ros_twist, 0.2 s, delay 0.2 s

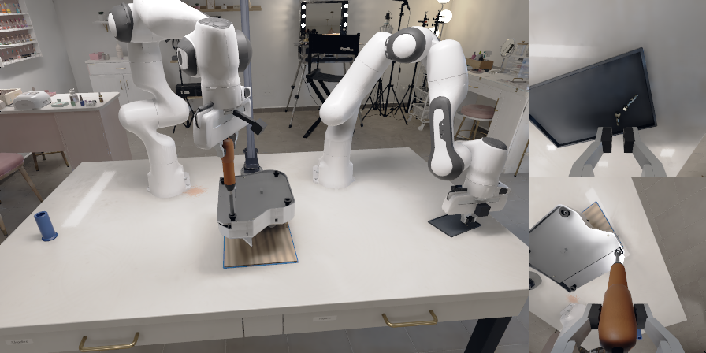R 545 -71 384, 0 1 -100, 86 -50 0, 35. L 426 730 31, 0 0 -100, -4 100 0, 12. Camera 1289 -27 695, -88 6 -47, 7 100 -2

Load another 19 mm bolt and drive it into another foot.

right_twist: {linear: {x: -0.004, y: 0.001, z: -0.007}, angular: {x: 0.00, y: 0.00, z: 0.00}}
right_gripper: {position: 0.025}
left_twist: {linear: {x: 0.001, y: 0.003, z: -0.024}, angular: {x: 0.00, y: 0.00, z: 0.00}}
left_gripper: {position: 0.012}
